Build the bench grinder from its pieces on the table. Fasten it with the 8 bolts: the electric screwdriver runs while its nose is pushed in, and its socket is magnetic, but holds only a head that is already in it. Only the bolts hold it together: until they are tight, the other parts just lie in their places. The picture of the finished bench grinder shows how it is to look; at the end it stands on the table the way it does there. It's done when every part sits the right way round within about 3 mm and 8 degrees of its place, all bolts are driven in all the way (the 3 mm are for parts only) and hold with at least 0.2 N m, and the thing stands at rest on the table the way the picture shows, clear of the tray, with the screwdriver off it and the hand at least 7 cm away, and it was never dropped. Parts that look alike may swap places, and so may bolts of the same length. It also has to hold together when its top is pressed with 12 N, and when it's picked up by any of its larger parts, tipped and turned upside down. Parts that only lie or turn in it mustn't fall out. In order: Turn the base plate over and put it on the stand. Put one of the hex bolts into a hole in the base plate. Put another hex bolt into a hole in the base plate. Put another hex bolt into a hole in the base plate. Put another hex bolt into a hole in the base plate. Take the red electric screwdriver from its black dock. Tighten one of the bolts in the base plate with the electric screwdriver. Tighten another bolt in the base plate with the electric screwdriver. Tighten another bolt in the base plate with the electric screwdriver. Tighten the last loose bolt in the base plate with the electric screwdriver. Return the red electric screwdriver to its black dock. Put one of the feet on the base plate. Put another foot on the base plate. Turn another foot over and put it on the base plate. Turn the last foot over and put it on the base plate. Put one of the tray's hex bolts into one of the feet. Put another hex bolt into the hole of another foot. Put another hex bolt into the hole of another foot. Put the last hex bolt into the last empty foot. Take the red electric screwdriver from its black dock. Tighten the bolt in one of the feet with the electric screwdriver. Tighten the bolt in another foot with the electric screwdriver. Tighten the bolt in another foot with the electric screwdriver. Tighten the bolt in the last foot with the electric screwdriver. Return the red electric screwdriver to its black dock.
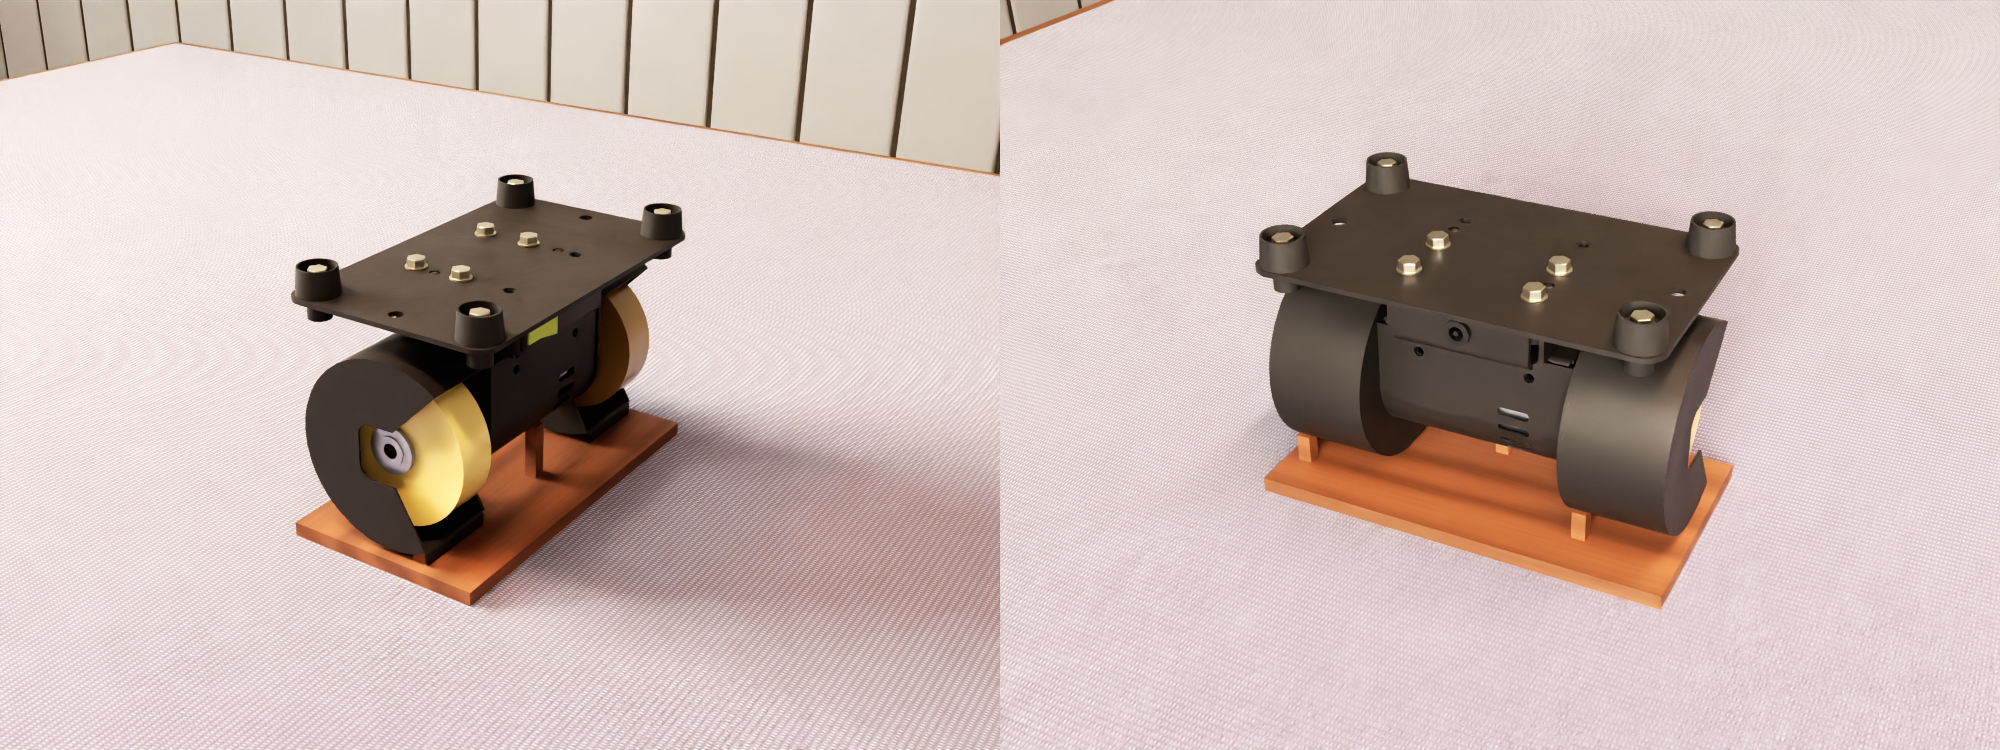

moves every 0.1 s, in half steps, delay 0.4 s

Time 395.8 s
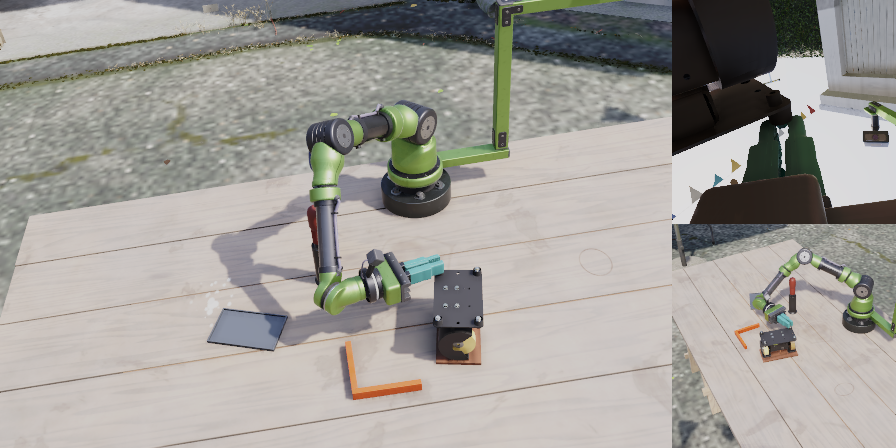C540 R524772538595502533468496595008e474718577

hold
hold
hold
hold
R500500500
hold
R501498498
R501496498500500500515
R500496500500500500508
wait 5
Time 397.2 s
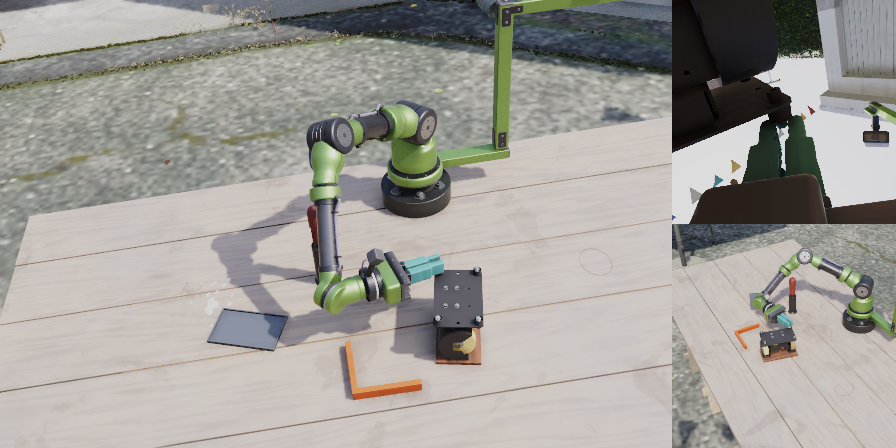C540 R524772538595503533468496595008e475718577

hold
R500496500
R501486498
R498466499
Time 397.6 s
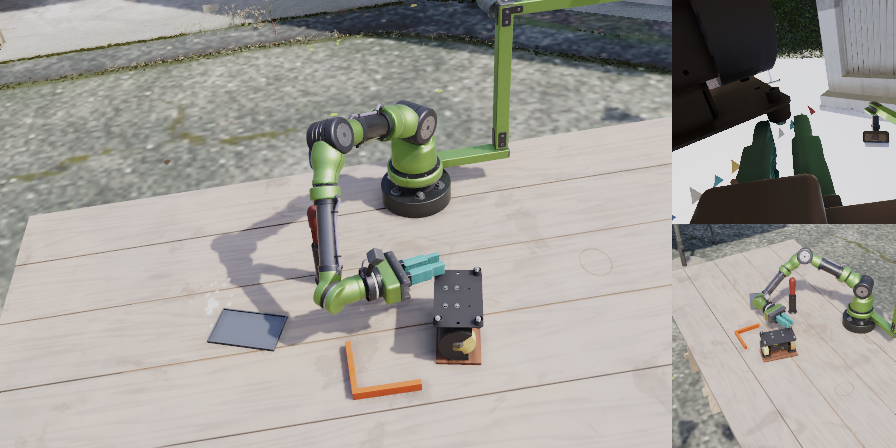C540 R524771538595503533468496595016e475718577

R494440500497500503500
R484432499493500510500
R466444500483498520500
R451462504472496531500
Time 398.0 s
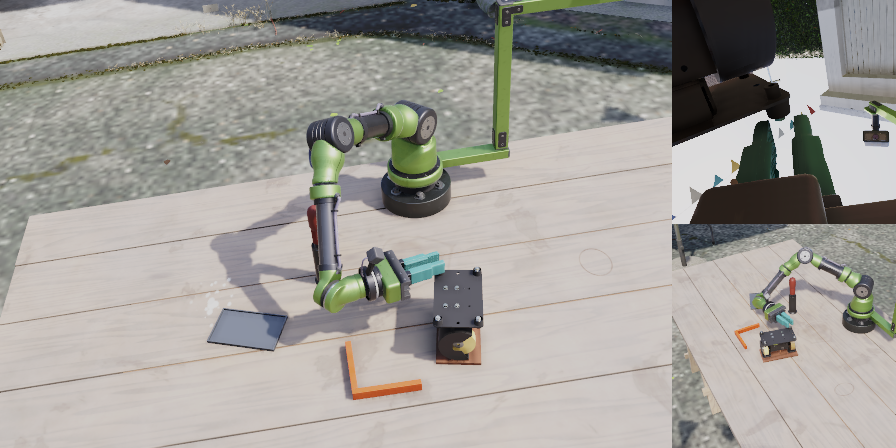C540 R524770538595503533468496595016e475717578

R438474510465494539500
R432480517463494545540
R432488525463492547540
R431498535463488547540e545436551
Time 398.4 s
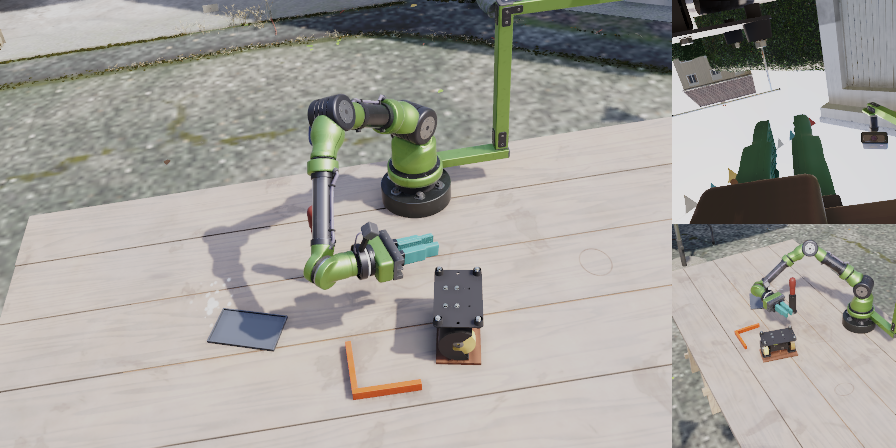C540 R520757538594513532467500595016e476707584

R433504542464486548540
R436508552466484548540e561440561
R435516562468482549537
R438522571470480549500
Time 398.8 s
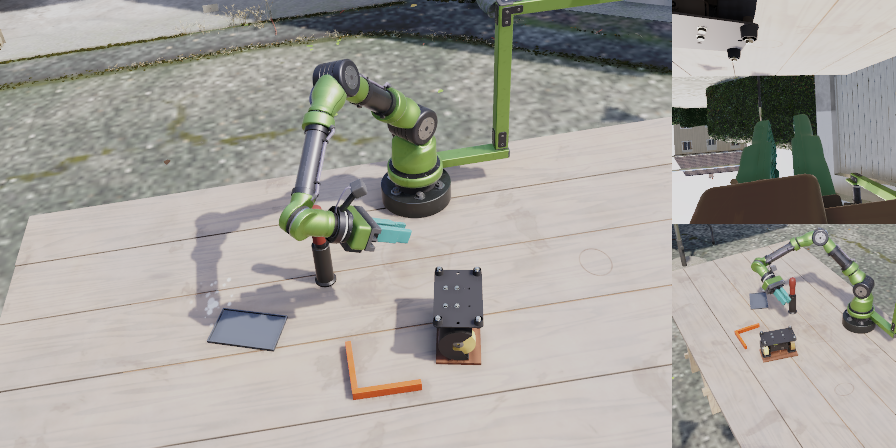C540 R506753542581551528461513591016e481693595

R440526580472480550500
R443532583474480551500
R445540585478480550500
R447540570483482543500
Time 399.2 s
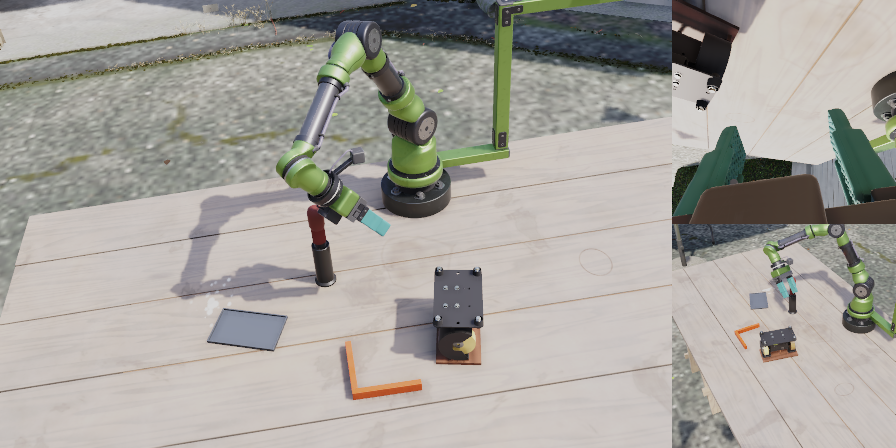C540 R492755554553583518444519581072e494680608

R452534535488488532500
R459524504494492519500
R471514487497496510500
R482506484
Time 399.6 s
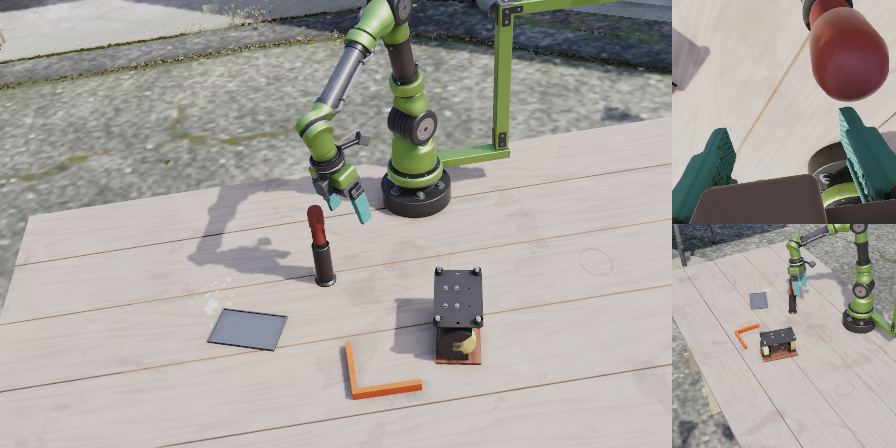C540 R479762572516599505428509569080e511673626

hold
hold
hold
hold
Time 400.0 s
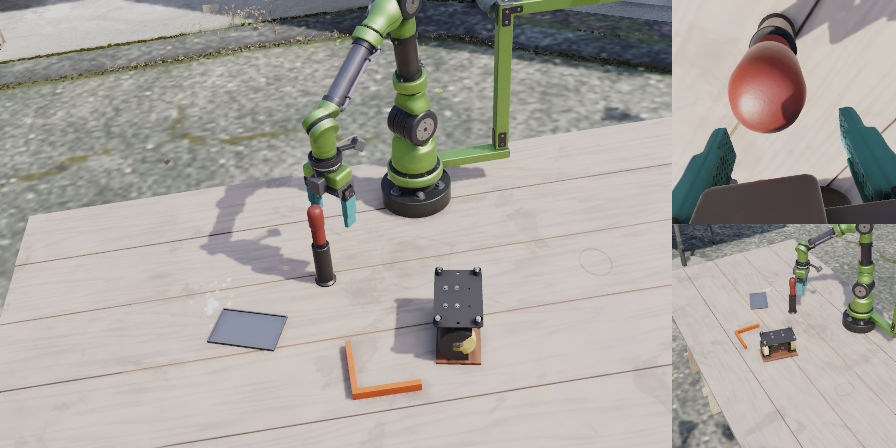C540 R470768575500600499423500563080e513672628

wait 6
R497502495500500500482
R493504489
R486508483
R480510475501500498500
R477508472e476508470
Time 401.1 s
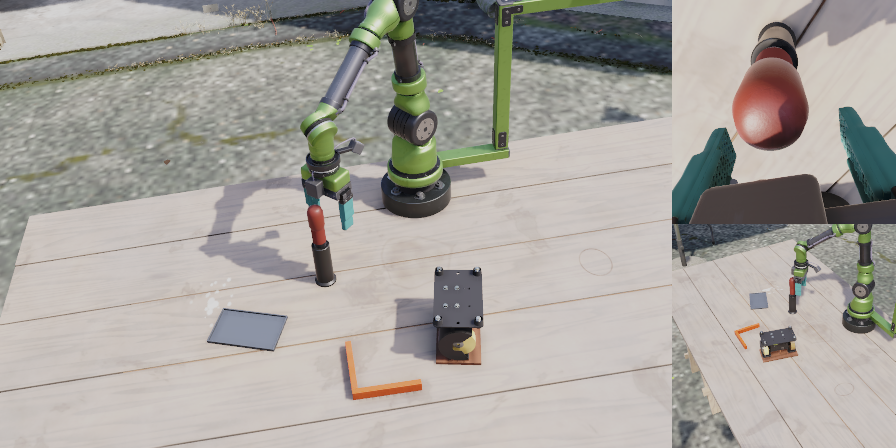C540 R469768574499600499423500563080e512672627

R479506475
R484504478
R488504486
R494502492
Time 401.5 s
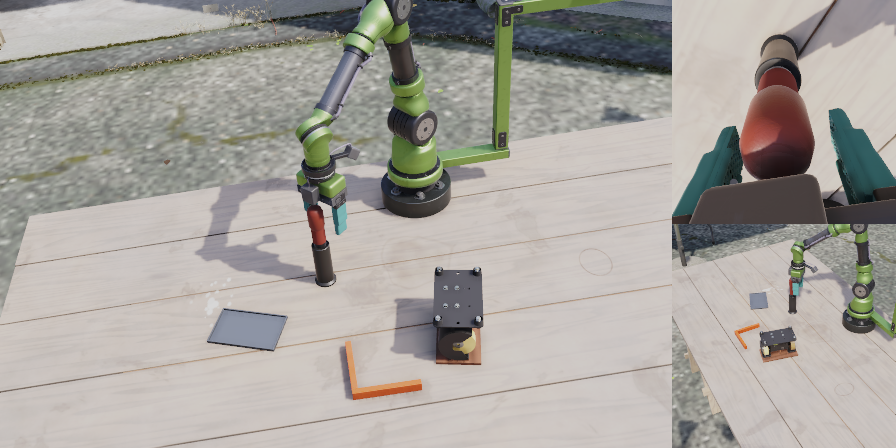C540 R466770571500600500423500563062e508673624

hold
R498500499
R500500500500500500460
R500500500500500500460
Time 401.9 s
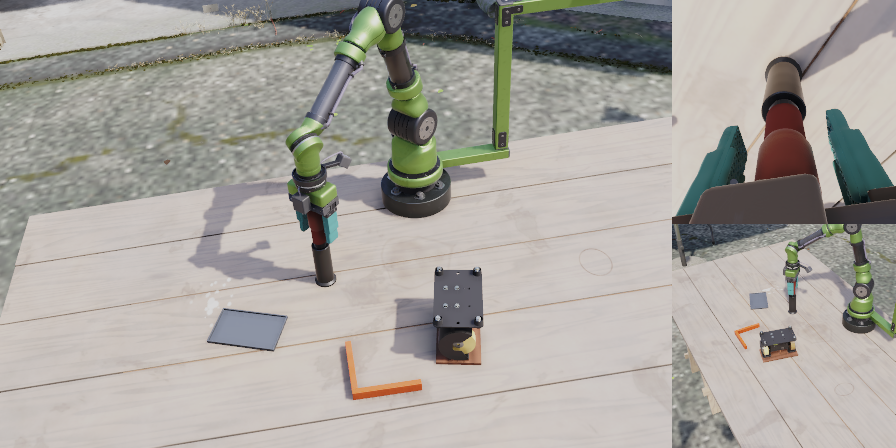C540 R463771566501600500423501563062e504674619

R500500500500500500460
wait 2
R500500500500500500460
R500500500500500500466
hold
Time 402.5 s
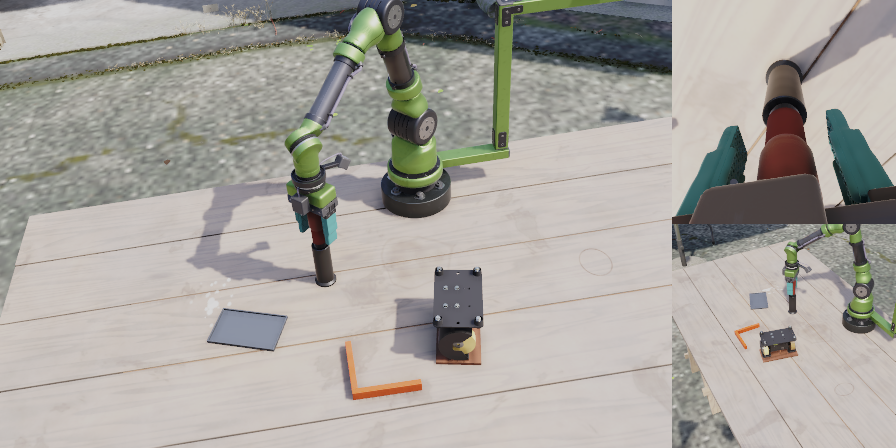C540 R462771566500600500423500563062e504675619

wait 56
R500492500
R502480501
R501460498
R501438498
